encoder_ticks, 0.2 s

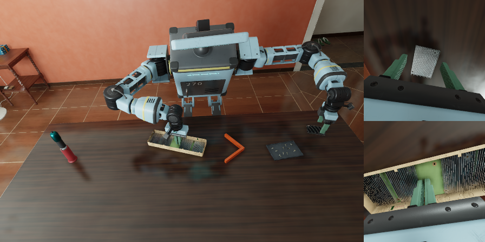R joints 122 40 -101 120 -96 81 98, 432 -152 22, -1 0 -100, -30 -95 0, 4. L joints 95 97 -74 96 -88 78 73, 375 616 37, 0 0 -100, 96 -29 0, 76. Torso joints 321. Base. Camera 1164 -58 887, -72 -6 -69, -1 100 -8
3439,2505,896,3410,958,2966,3158,4,3129,3148,1210,3144,1045,2940,2877,76,321,0,0,2048

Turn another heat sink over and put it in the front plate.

3436,2493,898,3401,957,2966,3161,7,3129,3148,1210,3144,1045,2940,2877,76,321,0,0,2048
